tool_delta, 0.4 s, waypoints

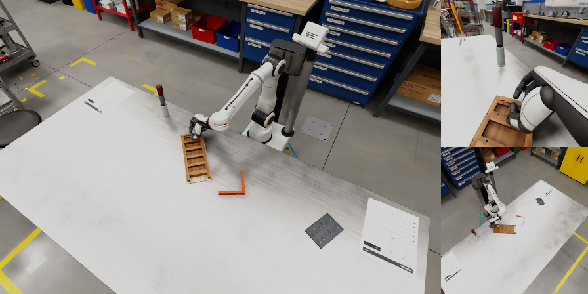R -175 1063 945, -50 86 -11, -20 1 98, 4, tips 25 49 154, 26 83 157, 10 64 91, -15 60 81, -31 59 74. Base. Camera 1847, 0 78 63, 100 0 0

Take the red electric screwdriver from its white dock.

R510499484500500500499t500501500i500501500m500499506r500499502l501498504 B500500500
